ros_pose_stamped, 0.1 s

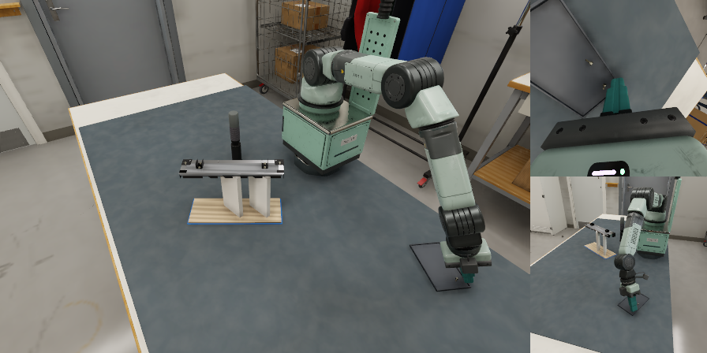R 30 626 792, -31 32 -90, -61 66 44, 0. Camera 703 676 1482, -42 -64 -65, -84 55 0
pose: {position: {x: 0.0302, y: 0.6257, z: 0.7919}, orientation: {x: 0.358, y: -0.906, z: -0.209, w: 0.086}}
gripper: {position: 0.0000}

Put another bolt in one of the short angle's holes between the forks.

pose: {position: {x: 0.0314, y: 0.6249, z: 0.7899}, orientation: {x: 0.358, y: -0.906, z: -0.208, w: 0.086}}
gripper: {position: 0.0004}
